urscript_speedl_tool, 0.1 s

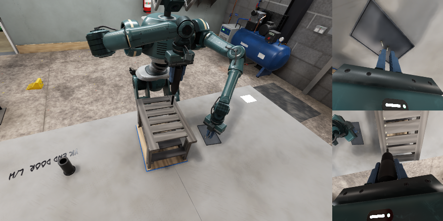R 82 372 602, 0 100 -1, -91 0 -42, 37. L 325 704 562, 1 100 0, 68 -1 -73, 12. Base. Camera 735, 7 69 72, 99 -10 0

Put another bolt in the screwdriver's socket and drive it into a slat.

speedl(in_tool([0.000, 0.000, 0.000, 0.00, 0.00, 0.00]), a=5) # right
rq_move(254) # right
speedl(in_tool([0.000, 0.000, 0.000, 0.00, 0.00, 0.00]), a=5) # left
rq_move(228) # left
set_base([0.000, 0.000, 0.00])
